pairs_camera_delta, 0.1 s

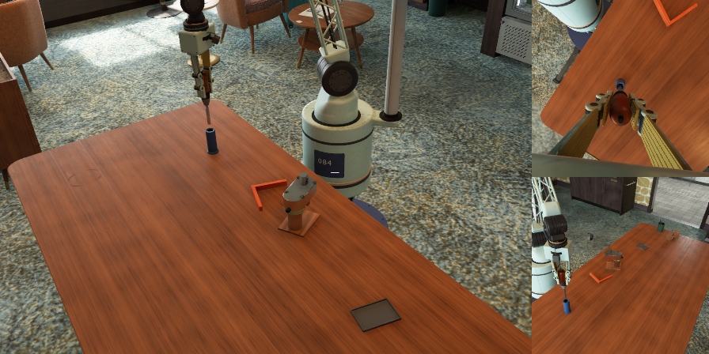R -232 -334 2057, 6 82 57, -47 53 -71, 36. Base. Camera 1161, -6 -82 -57

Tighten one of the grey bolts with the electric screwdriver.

position x=+0 y=-1 z=+0 rotation rx=-0.1 ry=+0.0 rz=+0.0 grip=-36 | base forward=-8 left=-10 turn_left=+0.7
